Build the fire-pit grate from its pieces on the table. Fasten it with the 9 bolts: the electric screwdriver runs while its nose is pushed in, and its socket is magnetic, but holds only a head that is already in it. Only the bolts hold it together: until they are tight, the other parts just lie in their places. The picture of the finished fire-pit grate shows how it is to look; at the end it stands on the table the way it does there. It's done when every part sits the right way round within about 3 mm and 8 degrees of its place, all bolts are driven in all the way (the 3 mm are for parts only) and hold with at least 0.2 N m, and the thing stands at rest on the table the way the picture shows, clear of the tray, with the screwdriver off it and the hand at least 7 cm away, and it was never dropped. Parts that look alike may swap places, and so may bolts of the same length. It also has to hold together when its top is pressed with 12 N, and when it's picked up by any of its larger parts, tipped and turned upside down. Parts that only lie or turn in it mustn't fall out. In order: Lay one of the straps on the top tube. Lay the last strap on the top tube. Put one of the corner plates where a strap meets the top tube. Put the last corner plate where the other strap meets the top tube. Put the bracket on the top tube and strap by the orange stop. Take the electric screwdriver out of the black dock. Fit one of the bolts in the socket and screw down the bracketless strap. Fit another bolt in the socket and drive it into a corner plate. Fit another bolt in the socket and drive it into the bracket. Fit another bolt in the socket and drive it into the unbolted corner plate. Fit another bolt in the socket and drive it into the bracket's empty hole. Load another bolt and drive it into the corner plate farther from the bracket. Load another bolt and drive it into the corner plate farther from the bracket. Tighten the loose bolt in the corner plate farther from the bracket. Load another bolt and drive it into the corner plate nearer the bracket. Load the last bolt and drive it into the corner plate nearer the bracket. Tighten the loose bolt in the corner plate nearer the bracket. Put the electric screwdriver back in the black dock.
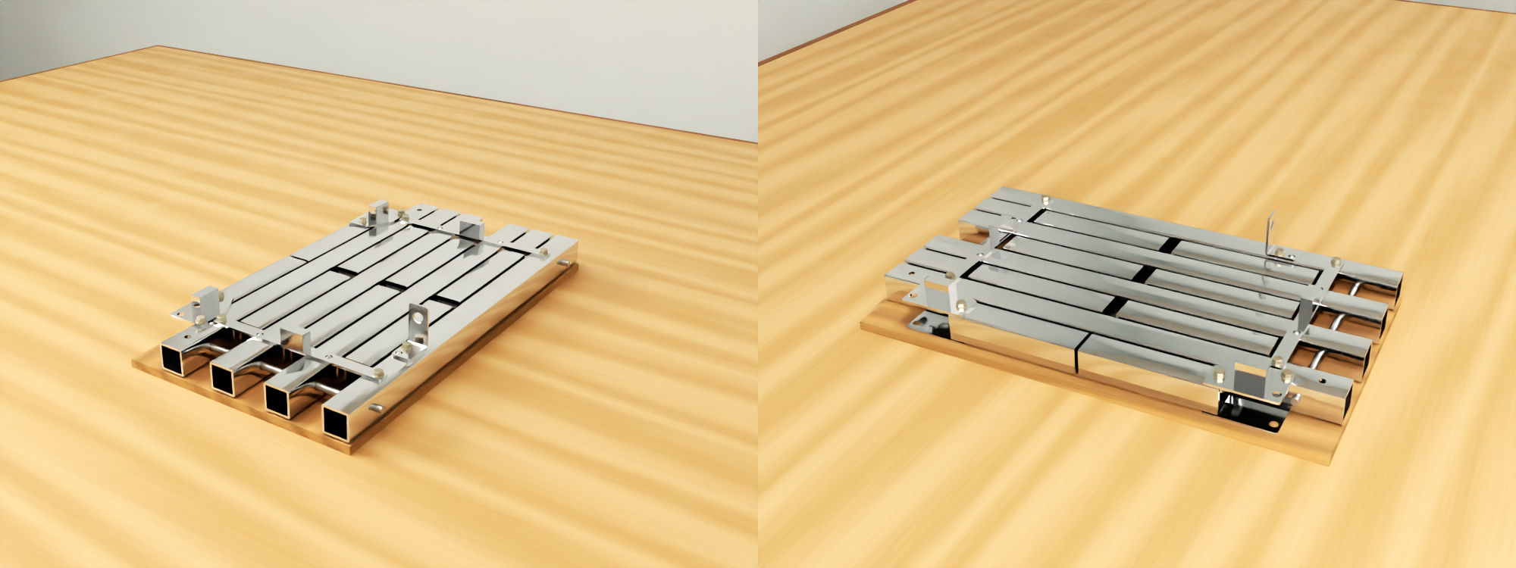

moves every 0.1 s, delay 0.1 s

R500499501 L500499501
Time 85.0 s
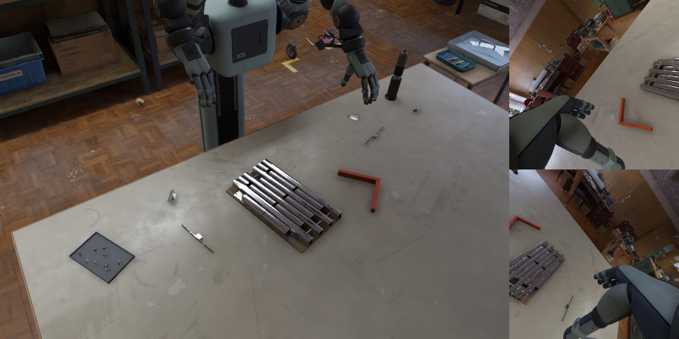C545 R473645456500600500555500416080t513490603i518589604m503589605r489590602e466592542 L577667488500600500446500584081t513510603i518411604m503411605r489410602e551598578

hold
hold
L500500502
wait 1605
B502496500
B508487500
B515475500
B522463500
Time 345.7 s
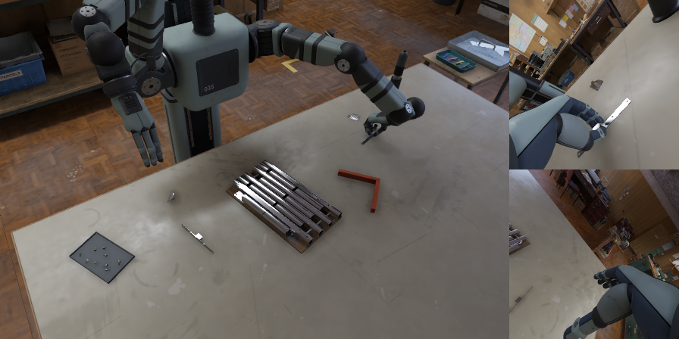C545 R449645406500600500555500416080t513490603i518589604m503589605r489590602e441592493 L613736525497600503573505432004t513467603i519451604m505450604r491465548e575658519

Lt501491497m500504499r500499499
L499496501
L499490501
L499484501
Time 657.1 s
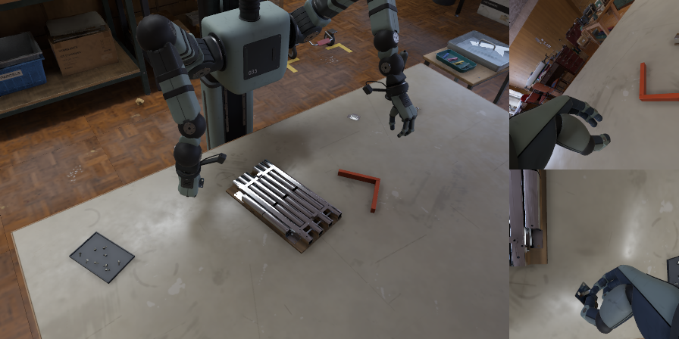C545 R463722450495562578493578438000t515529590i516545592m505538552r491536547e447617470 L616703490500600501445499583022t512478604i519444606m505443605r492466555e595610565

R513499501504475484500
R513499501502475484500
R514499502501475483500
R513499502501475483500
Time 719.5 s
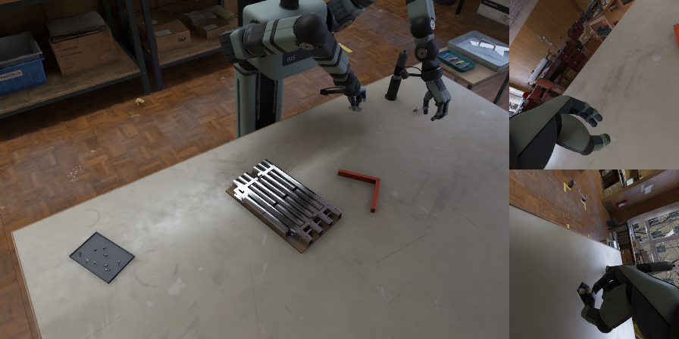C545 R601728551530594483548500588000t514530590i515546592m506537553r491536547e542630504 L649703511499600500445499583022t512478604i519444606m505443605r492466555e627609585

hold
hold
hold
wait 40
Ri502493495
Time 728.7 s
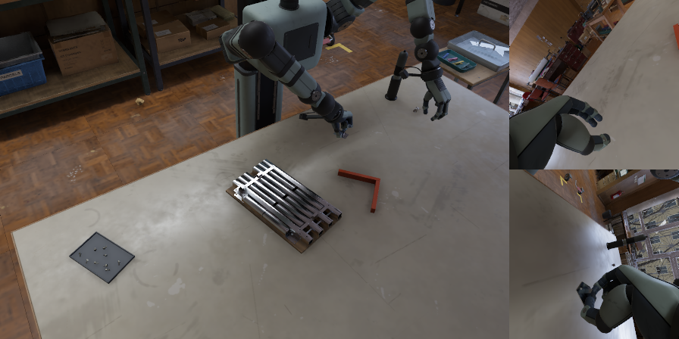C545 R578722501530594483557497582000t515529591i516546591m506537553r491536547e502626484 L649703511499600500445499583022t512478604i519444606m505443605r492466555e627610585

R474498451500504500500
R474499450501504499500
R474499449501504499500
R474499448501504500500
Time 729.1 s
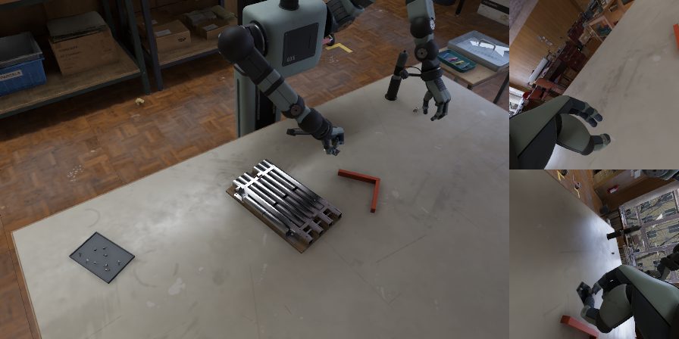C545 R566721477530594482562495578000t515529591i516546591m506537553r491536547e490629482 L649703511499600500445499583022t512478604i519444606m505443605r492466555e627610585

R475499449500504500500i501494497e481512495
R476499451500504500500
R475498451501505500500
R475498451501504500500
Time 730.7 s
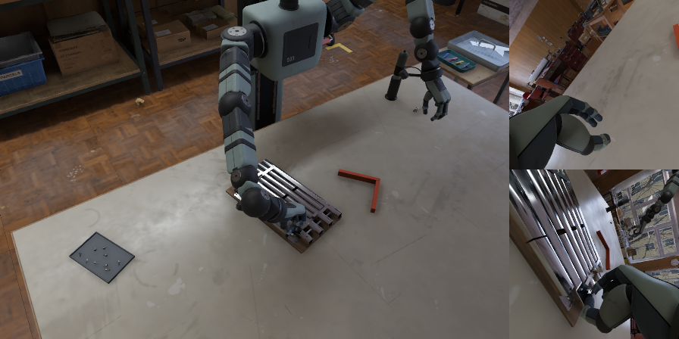C545 R534729412528594481573492568000t515529591i516546592m506537553r491536547e493673474 L649703511500600501445499583022t512478604i519444606m505443605r492466555e627609585

R500503502
hold
hold
hold
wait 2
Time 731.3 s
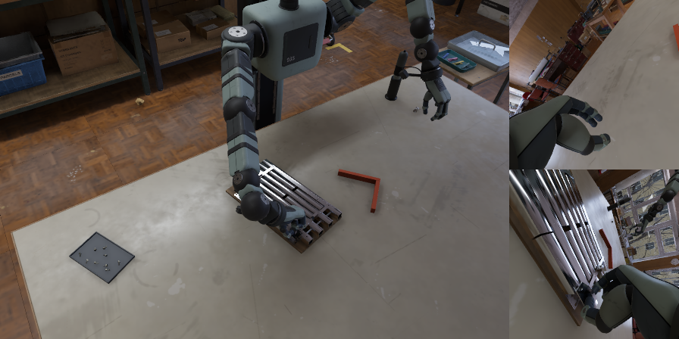C545 R534730412528594481573492568000t515529591i516546592m506537553r491536547e495674474 L649703511500600501445499583022t512478604i519444606m505443605r492466555e627609585

hold
hold
hold
hold
hold
R499499503
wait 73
Ri501494497
hold
hold
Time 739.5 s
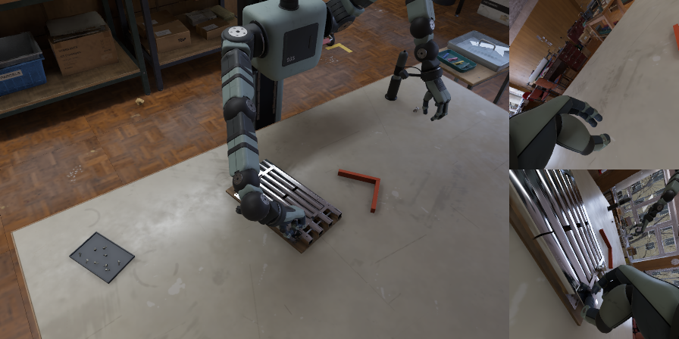C545 R534730412528594481573492568000t515529591i516546592m506537553r491536547e495675474 L649703511500600501445499583022t512478604i519444606m505443605r492466555e627609585

hold
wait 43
Ri501494496
hold
hold
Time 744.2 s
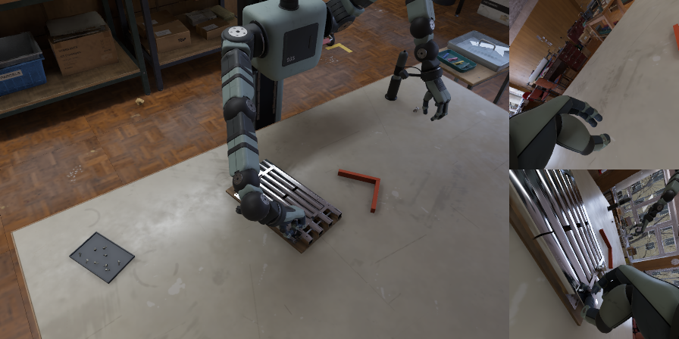C545 R534730412528594481573492568000t515529591i516545592m506537553r491536547e495675474 L649703511500600501445499583022t512478604i519444606m505443605r492466555e627609585

hold
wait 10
R500499505
R501501506499499501500
R500501506
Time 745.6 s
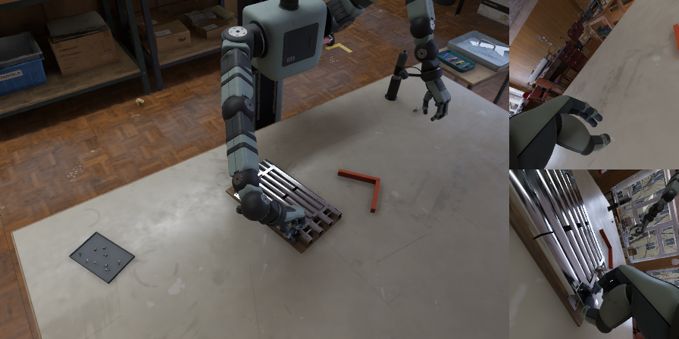C545 R534730413527594480573493568000t515529591i516545592m506537553r491536547e493673474 L649703511500600501445499583022t512478604i519444606m505443605r492466555e627609585

R500502504
R499502503t500506497
R500502503
hold
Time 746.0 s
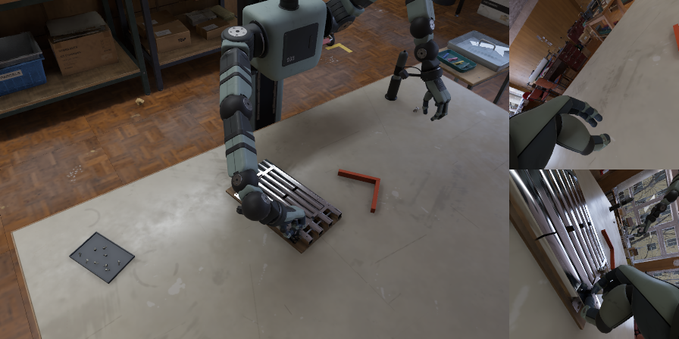C545 R534731413527594480572494569000t514529590i516545591m506537553r491536547e493673474 L649703511500600501445499583022t512478604i519444606m505443605r492466555e627609585

Rt501507497i501493497
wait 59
Ri501494497
Rt501503499i501497499
Rt500499500i500501500
hold
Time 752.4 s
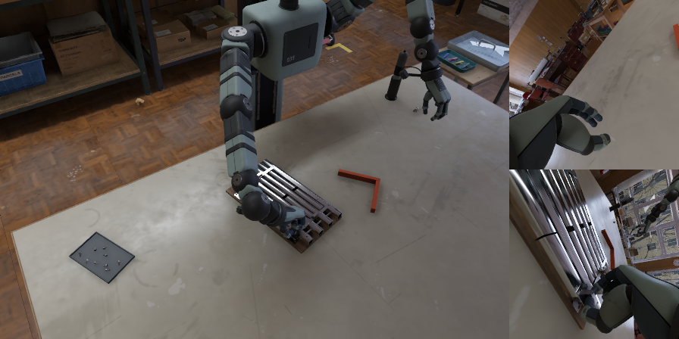C545 R534731413527594480572494569000t514529591i516545592m506537553r491536547e493673474 L649703511500600501445499583022t512478604i519444606m505443605r492466555e627609585

hold
Rt500498500i500502500
Rt500497500i499503500
Rt500493500i499507500m500500501r500499501
Rt500495500i499507500m500499505r500499504
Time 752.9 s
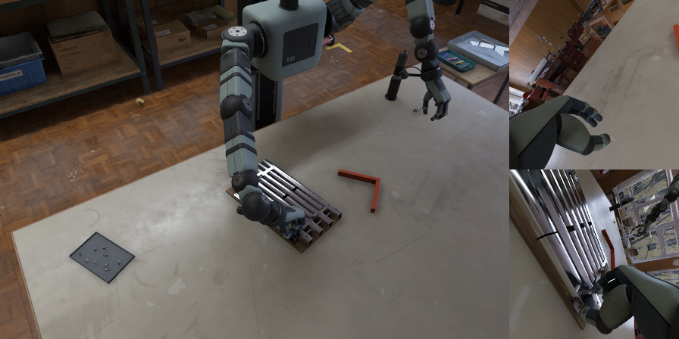C545 R534732413527594480572494569003t514527591i515548592m506537553r491536547e493673474 L649703511500600501445499583022t512478604i519444606m505443605r492466555e627609585

Rm500498506r500498505
Rm500499506r500498506
Rm500500505r500499505
Rt500501500
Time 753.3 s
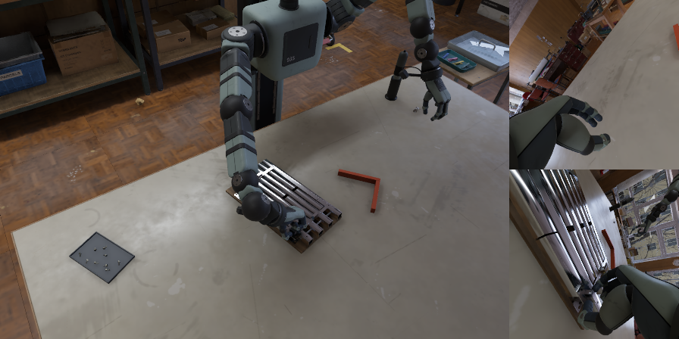C545 R534732413527594480572494569009t514523591i515554592m506536559r491534552e493673474 L649703511500600501445499583022t512478604i519444606m505443605r492466555e627609585

hold
Rt500502500r500500501
R500498503
R500496503
R500493502
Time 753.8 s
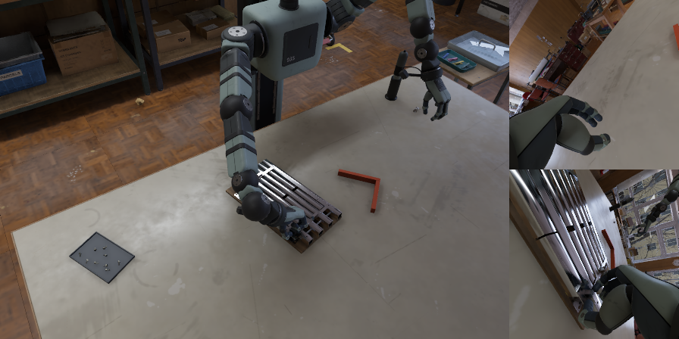C545 R534731413527594480572493569008t514524591i515554592m506536562r491534555e492672474 L649703511500600501445499583022t512478604i519444606m505443605r492466555e627609585

R500488502
R500478502m500500501
R500467503
R500467503
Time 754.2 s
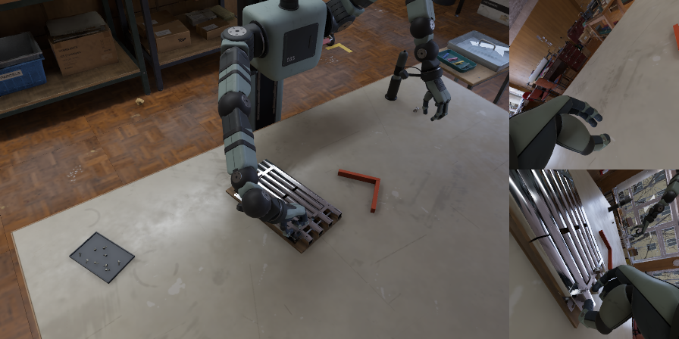C545 R534725413527594480572494569007t514525591i515554592m506536562r491534555e490665473 L649703511500600501445499583022t512478604i519444606m505443605r492466555e627609585

R500476503
R500488502
R500495502
hold
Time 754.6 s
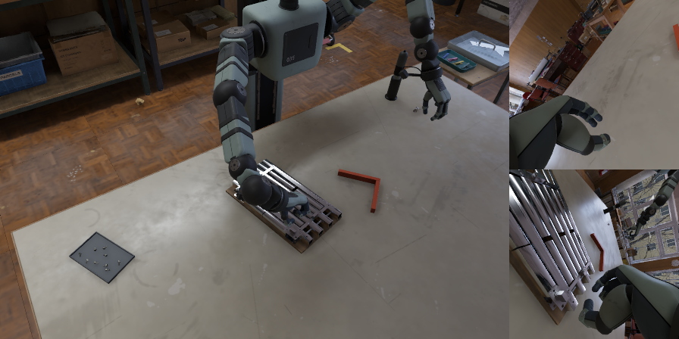C545 R534717413527594480572494569007t514525591i515554592m506536563r491534555e489661473 L649703511500600501445499583022t512478604i519444606m505443605r492466555e627609585

hold
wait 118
Lt500503501i500496501m500502499
Lt500512502i499485502m499512490
Lt500523501i497475500m499518476
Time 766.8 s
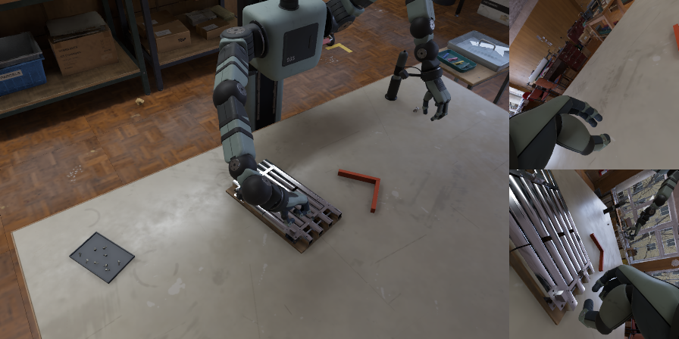C545 R534717413527594480572494569007t514525591i515554592m506536563r491534555e489661473 L649703511500600501445499583024t512479605i519442606m505444604r492466555e627609585

Lt500528498i496473497m500517465
Lt500523497i495481496m501509471
Li496490497m501503483
Li497496499m501501493
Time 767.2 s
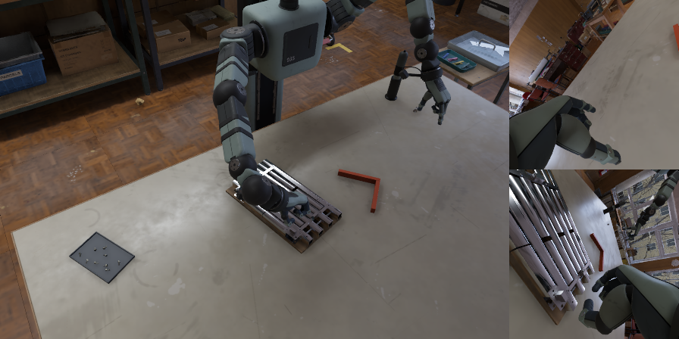C545 R534717413527594480572494569007t514525591i515554592m506536563r491534555e489661473 L649703511500600501445499583056t512507604i515413604m505464569r492466555e627609585

Lm500500496
Lm500499497
hold
Lm500500499
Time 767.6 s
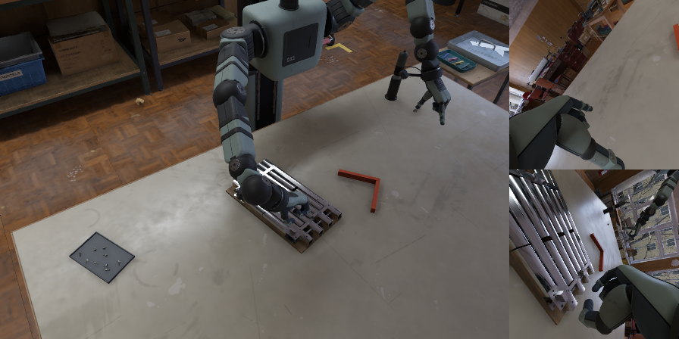C545 R534717413527594480572494569007t514525591i515554592m506536563r491534555e489661473 L649703511500600501445499583061t512511603i513411604m505464563r492466555e627609585

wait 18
L501494504501501500500
L503487509502503501500
L507489519505508502500
L510499532508515503500
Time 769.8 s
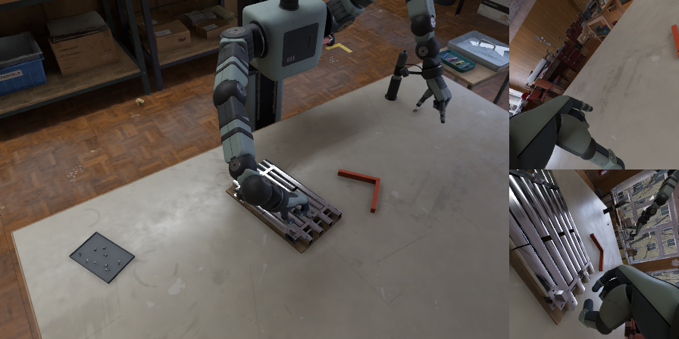C545 R534717413527594480572493569007t514525591i515554592m506536563r491534555e489661473 L649700513499600503447497585061t512511603i513411604m505464563r492466555e627608590

L512508539509521505500t501496501i500503501
L512512540509524506500t501493501i500507501
R500499502 L511513537507526505500t500490501i500510501
L510512534505528504500t500489501i500510501
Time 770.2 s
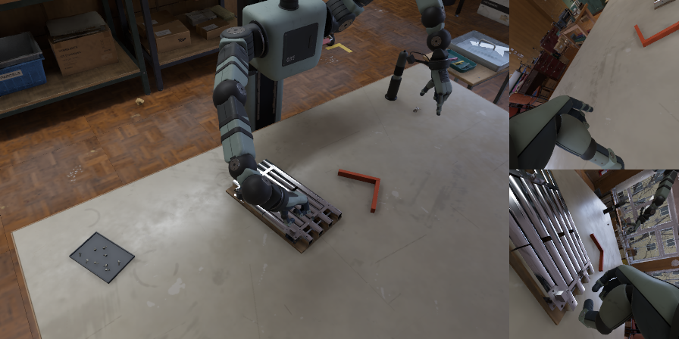C545 R534717413527594480572494569007t514525591i515554592m506536563r491534555e489661473 L654704529495598517476483595054t513506604i513416605m505464563r492466555e633611601

L509511532503529504500t500489500i500510500
L509510531501529504500t500495500i500506500
L509510530499528504500t500496500i500504500
L509511530497528504500t500498500
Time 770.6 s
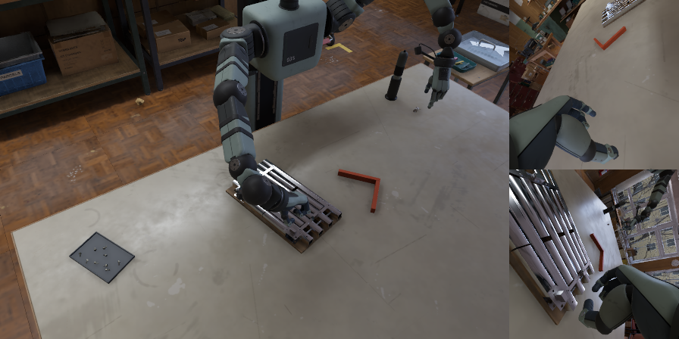C545 R534717413527594480572494569007t514525591i515554592m506536563r491534555e489661473 L658708542498598521517479596038t513495605i513427605m505464563r492466555e637615606

L508512530495528503500t500493500i500506500m500500499r500500499
L508511531494528503500t500488500i500511500m500500497r500500498
L508510531493526502500t501485499i501514499
L509511530493525502500t500502500i500497500m500500501r500500501
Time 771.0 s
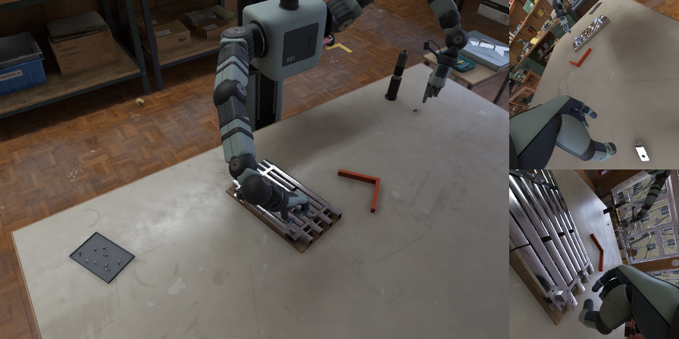C545 R534717413527594480572494569007t514525591i515554592m506536563r491534555e489661473 L662713554501599514555488583026t513487605i513434605m505463561r492466554e640620610

L509512529493522502500
L509512527493519502500
L507513524494515501500
L504515519495512501500
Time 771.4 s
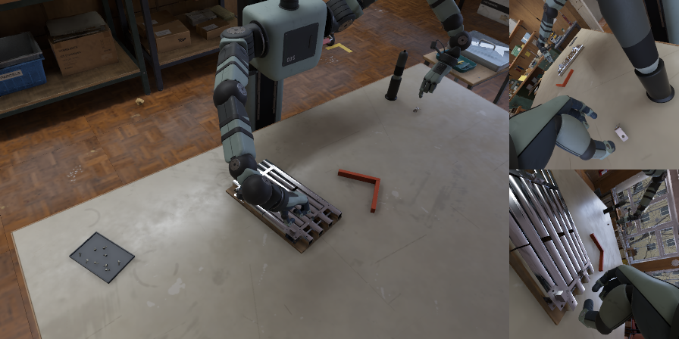C545 R534717413527594480572494569007t514525591i515554592m506536563r491534555e489661473 L666718565501600504578497563032t513491605i513430605m505464562r492466555e643624611

L502515512497507501500
L501514505499503500500
L500510501
L499504500
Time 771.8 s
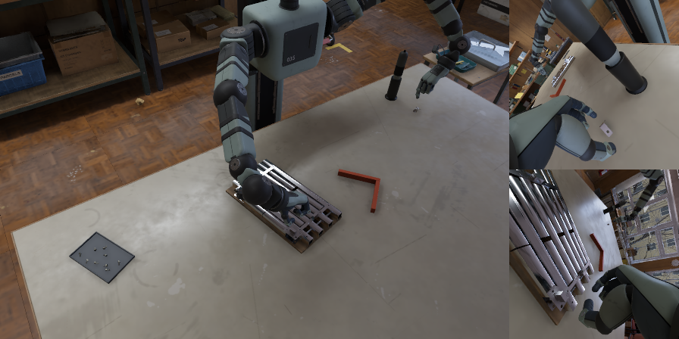C545 R534717413527594480572494569007t514525591i515554592m506536563r491534555e489661473 L667725569500600500583500556033t513491605i513429605m505464562r492466555e646628610

hold
hold
hold
hold
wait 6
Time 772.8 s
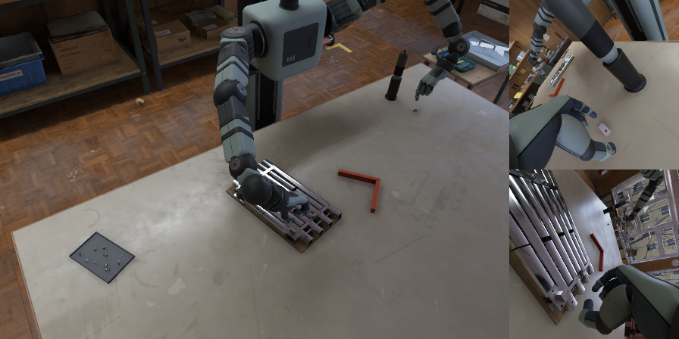C545 R534717413527594480572494569007t514525591i515554592m506536563r491534555e489661473 L667725569500600500583500556033t513491605i513429605m505464562r492466555e646628610

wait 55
L499504501
L498511501499500500500
L498515501
L499515501
L499512501
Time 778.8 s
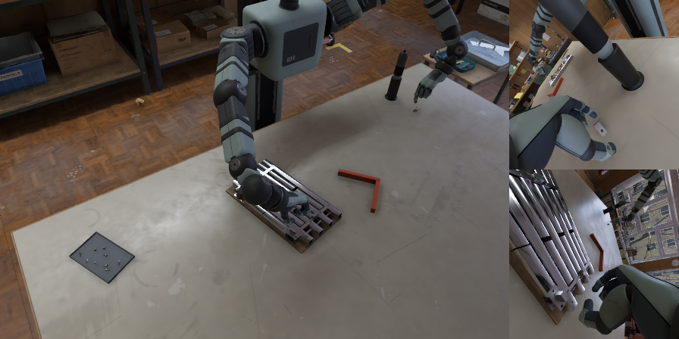C545 R534717413527594480572494569007t514525591i515554592m506536563r491534555e489661473 L666730569500600500583500556033t513491605i513429605m505464562r492466555e647632609

L499509501
L500505500
L501501498
L501498498
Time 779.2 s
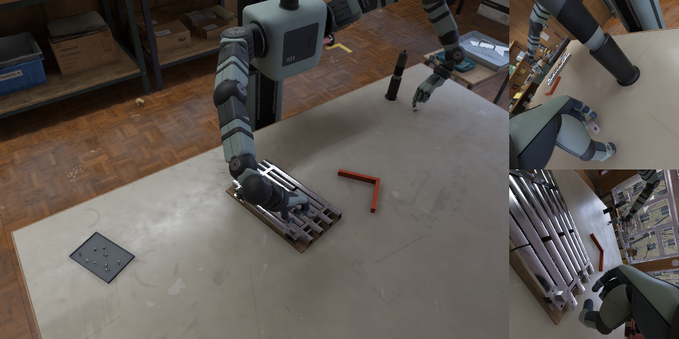C545 R534717413527594480572494569007t514525591i515554592m506536563r491534555e489661473 L667734569500600499583500556033t513491605i513429605m505464562r492466555e648634608

L501496498
L501496498
L501496498
L501497497
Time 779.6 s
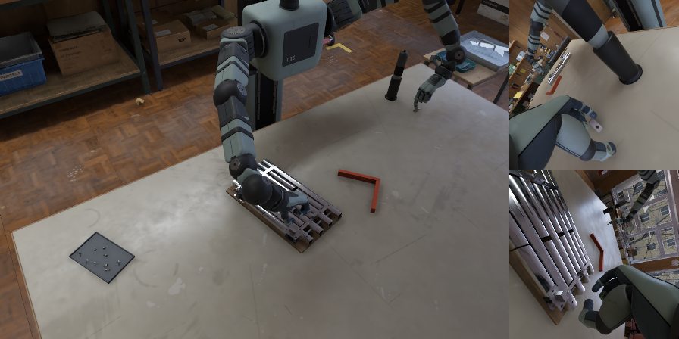C545 R534717413527594480572494569007t514525591i515554592m506536563r491534555e489661473 L667732568500600499583500556033t513491605i513429605m505464562r492466555e648634608

L502497497
L502497497
L502497497
L502498497
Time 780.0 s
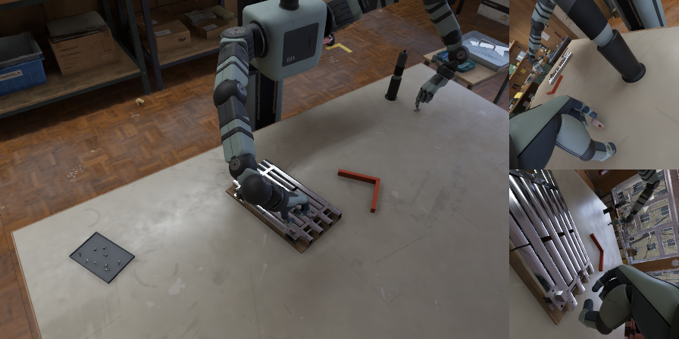C545 R534717413527594480572494569007t514525591i515554592m506536563r491534555e489661473 L669731566500600499583500556033t513491605i513429605m505464562r492466555e648634607

L502498497
L502499497
L502499497
L501495498
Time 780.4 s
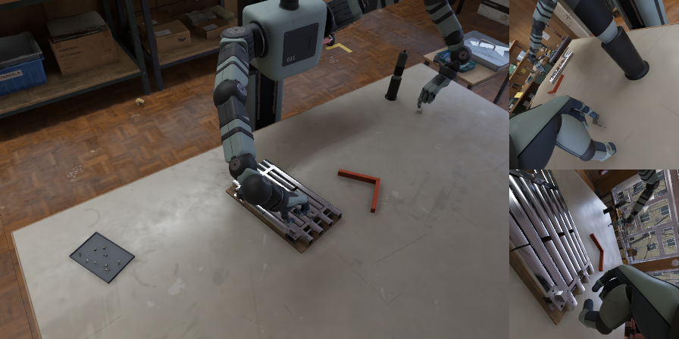C545 R534717413527594480572494569007t514525591i515554592m506536563r491534555e489661473 L670731564500600500583500556033t513491605i513429605m505464562r492466555e649635606

L500489500
L499483501
L499479501
L499478500
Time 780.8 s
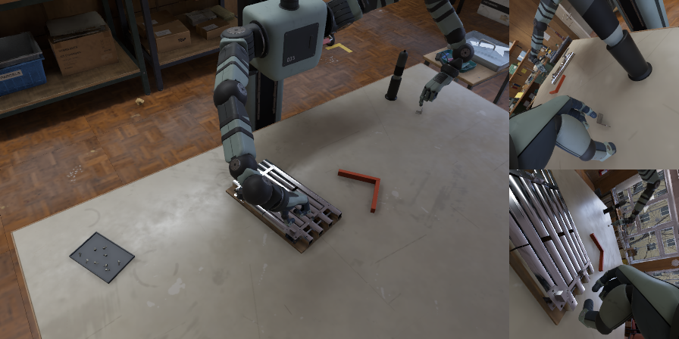C545 R534717413527594480572494569007t514525591i515554592m506536563r491534555e489661473 L670725564500600499583500556033t513491605i513429605m505464562r492466555e647631607

L499481500e496492506
L499488501
hold
hold
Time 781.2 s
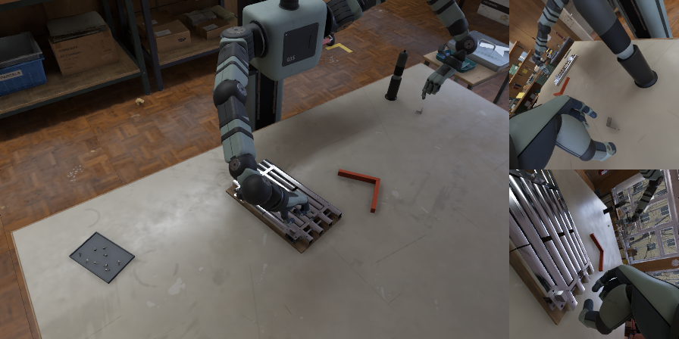C545 R534717413527594480572494569007t514525591i515554592m506536563r491534555e489661473 L670720564500600499583500556033t513491605i513429605m505464562r492466555e646628610

L500499500
hold
hold
hold
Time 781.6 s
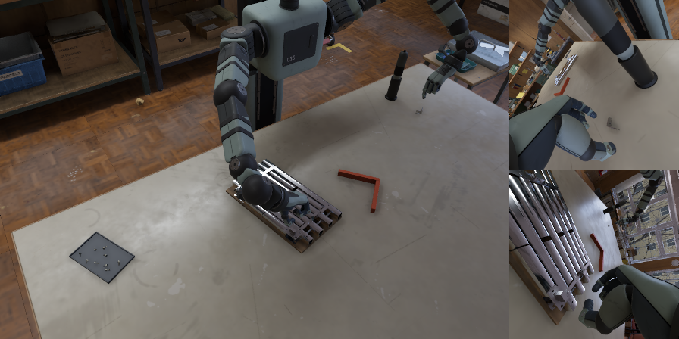C545 R534717413527594480572494569007t514525591i515554592m506536563r491534555e489661473 L670720564500600500583500556033t513491605i513429605m505464562r492466555e646628609

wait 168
L499494501498502500500
L499487502496504501500
L499488503492510503500
L499496504487515504500t500499500
L499504505483519504500t500496500i500504500
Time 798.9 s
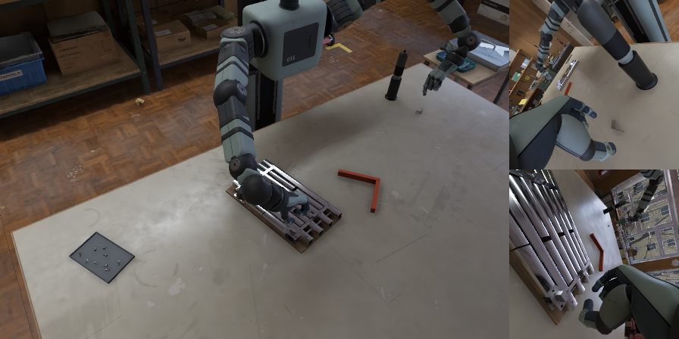C545 R534717413527594480572494569007t514525591i515554592m506536563r491534555e489661473 L670716564497600491588507547033t513491605i513429605m505464562r492466555e646630612

L500508505482521504500t500492500i500508500
L500509504481522503500t500490500i500511500
L499510504480521502500t500489500i500511500
L499509504481520500500t500490500i500511500
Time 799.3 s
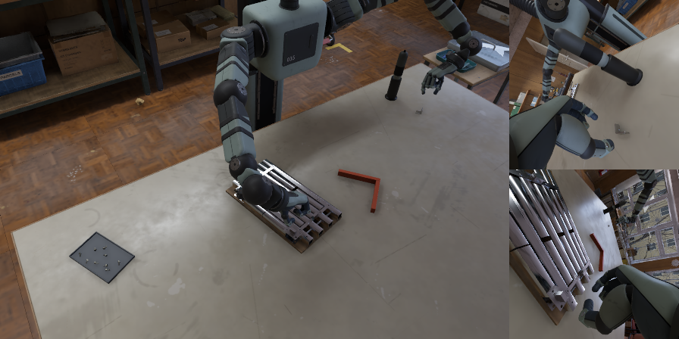C545 R535717413527594480572494569007t514525591i515554592m506536563r491534555e489661473 L670719565486594468597520515021t513484605i513438605m505464562r492466555e651641614

L499509504482519499500t500497499i500505499m500500499
L498509502484517498500t501491498i501510498m500500498r500500498
L498509501486514498500t501487496i502514496m500500497
L498508499489512498500t501487496i502513496m500500497r500500497
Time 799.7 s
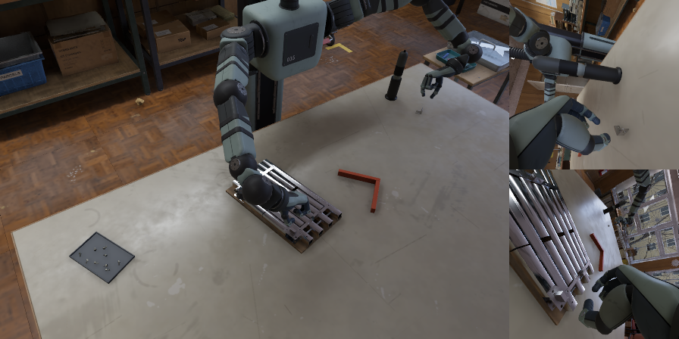C545 R534717413527594480572494569007t514525591i515554592m506536563r491534555e489661473 L669724565475583449597517481003t513472603i514451604m505464561r492466554e653649613

L498509499491510498500t500491497m500500497e503518494
L497511498494506498500t500495499i500504499m500500497r500500498
L496512498r500500498
L497507497t499508503i498490503m500499503r500500503
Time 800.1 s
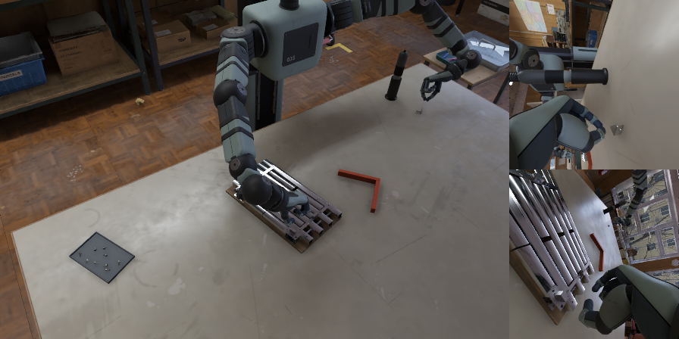C545 R535717413527594480572494569007t514525591i515554592m506536563r491534555e489661473 L668728564472578445595513471000t513466601i514457602m505463558r492466552e654654611

Lr500500504
hold
Lt500504501m500500502
hold
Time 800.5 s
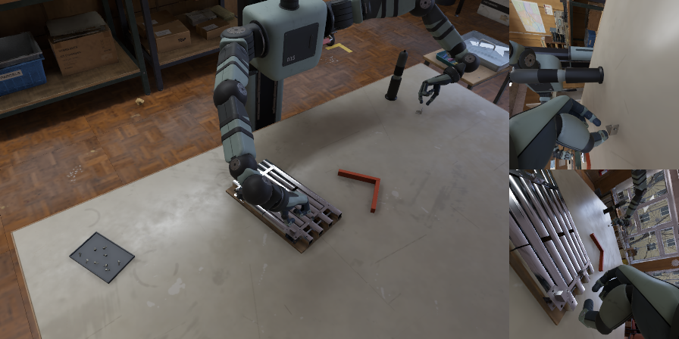C545 R534717413527594480572494569007t514525591i515554592m506536563r491534555e489661473 L668729564472578445595513471007t513474604i513447605m505463561r492466555e654655611

hold
Lm500501501
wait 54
L498503500e501507497
L498508498
L498512497500500499500
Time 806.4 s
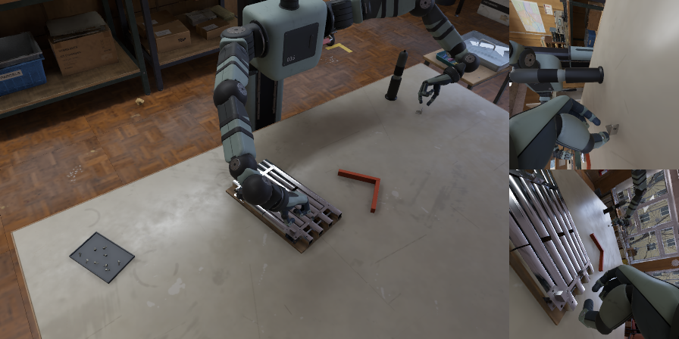C545 R534716413527594480572494569007t514525591i515554592m506536563r491534555e489661473 L668730563472578445595513471007t513474604i513447605m505463563r492466555e654656610

L497512496
L497509497
L497507499
L498504500
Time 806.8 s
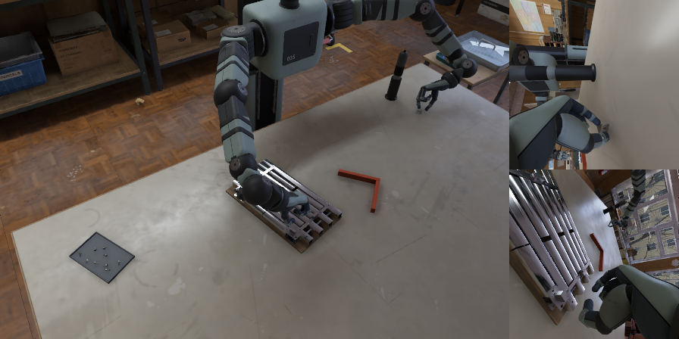C545 R535717413527594480572494569007t514525591i515554592m506536563r491534555e489661473 L667735562473579445595512471007t513474604i513447605m505463563r492466555e654659608

hold
hold
Lt501499500
Lt501497500i500503500
hold
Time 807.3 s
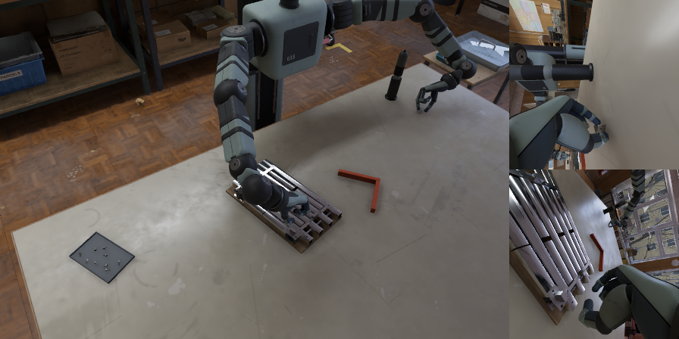C545 R534717413527594480572494569007t514525591i515554592m506536563r491534555e489661473 L667736562473579444595512471005t512473604i513448605m505464563r492466555e654659608

Lt501500500i500499500
Lt502495499i501504499m500500499r500500499
Lt502490497i501509497m500500497r500500498
Lt502486496i502513496r500500497
Lm500500497
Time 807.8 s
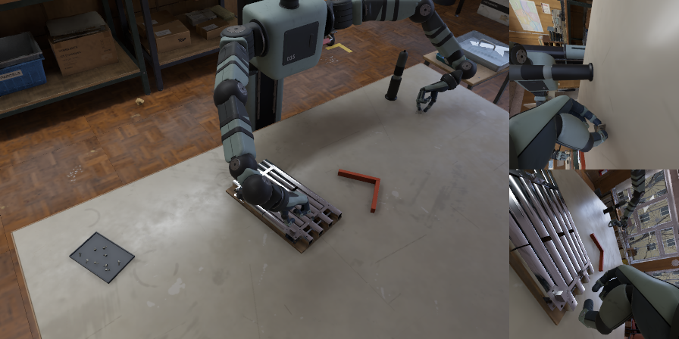C545 R534717413527594480572494569007t514525591i515554592m506536563r491534555e489661473 L667736562473579445595512471000t513467603i514454603m505464561r492466554e654659608

Lm500500497r500500498
Lt501492497i501507497r500500498
Lm500500497r500500498
Lr500500498
